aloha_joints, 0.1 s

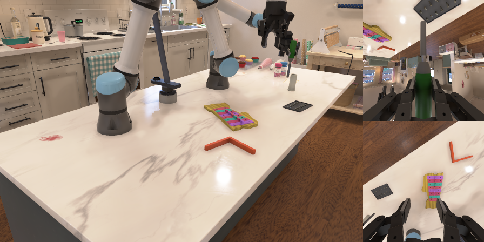R joints 30 20 64 83 90 61, 537 14 366, 0 -1 -100, -51 -86 1, 54. L joints -50 -21 135 97 27 -108, 502 400 272, 60 -68 -43, 75 67 -1, 29. Camera 979 -1115 516, -57 72 -39, 78 62 1
[-0.866, -0.372, 2.351, 1.694, 0.465, -1.879, 0.34, 0.528, 0.344, 1.114, 1.453, 1.568, 1.069, 0.63]

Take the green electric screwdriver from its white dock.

[-0.731, -0.376, 2.461, 2.111, 0.436, -1.539, 0.01, 0.580, 0.457, 0.922, 1.372, 1.568, 1.238, 0.63]
